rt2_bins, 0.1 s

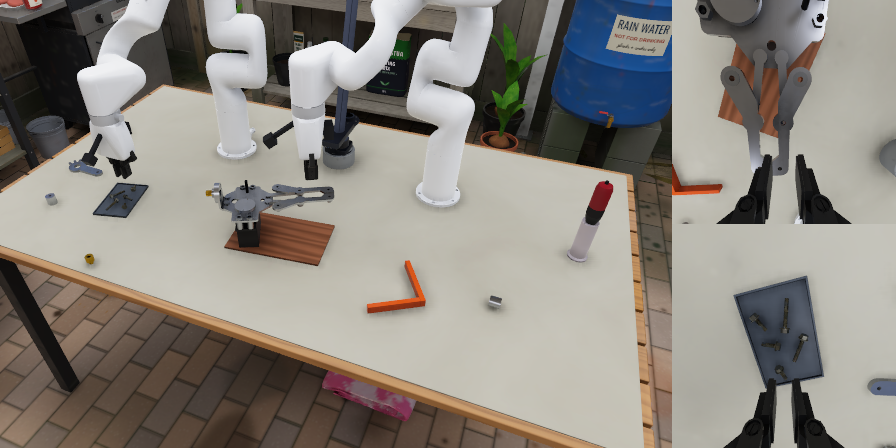R 386 -494 88, 0 0 -100, 0 -100 0, 15. L 324 53 187, -1 0 -100, -88 -48 1, 23. Camera 1285 499 881, -72 -28 -64, -37 93 0

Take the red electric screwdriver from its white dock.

0 128 128 128 128 128 128 211 128 129 129 128 128 127 188
